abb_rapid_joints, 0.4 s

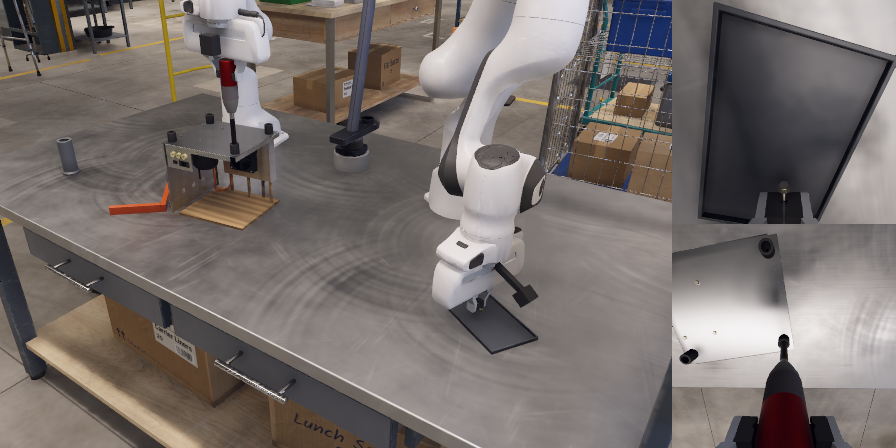R joints 89 -5 -45 118 -4 66 46, 448 4 1117, -1 -1 -100, 0 100 -1, 34. L joints -58 24 22 146 -39 14 -107, 438 568 788, 1 1 -100, 96 -30 1, 2. Camera 1266 853 1408, -71 -51 -48, -58 81 0
T_ROB_R: MoveAbsJ [89.4,-4.5,-45.1,118.4,-3.6,65.7,45.9], vmax, fine, tool0;
T_ROB_R: g_MoveTo 34.1;
T_ROB_L: MoveAbsJ [-58.1,24.3,22.0,145.8,-39.0,14.1,-106.9], vmax, fine, tool0;
T_ROB_L: g_MoveTo 1.7;

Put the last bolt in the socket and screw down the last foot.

T_ROB_R: MoveAbsJ [89.4,-4.6,-45.1,118.5,-3.7,65.5,46.0], vmax, fine, tool0;
T_ROB_R: g_MoveTo 0.3;
T_ROB_L: MoveAbsJ [-60.7,22.1,25.2,146.7,-35.9,15.8,-109.3], vmax, fine, tool0;
T_ROB_L: g_MoveTo 0.0;
